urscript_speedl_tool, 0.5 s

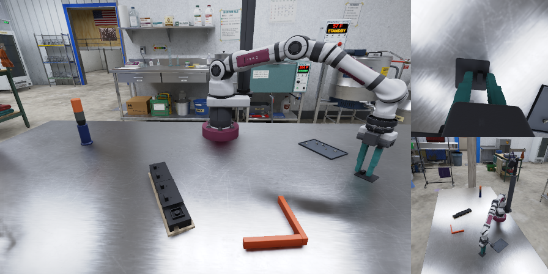R 495 361 553, -1 100 0, -53 -1 85, 20. Camera 1137, 0 40 92, 100 1 0

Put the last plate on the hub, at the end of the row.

speedl(in_tool([0.000, 0.000, 0.000, 0.00, 0.00, 0.00]), a=5)
rq_move(217)
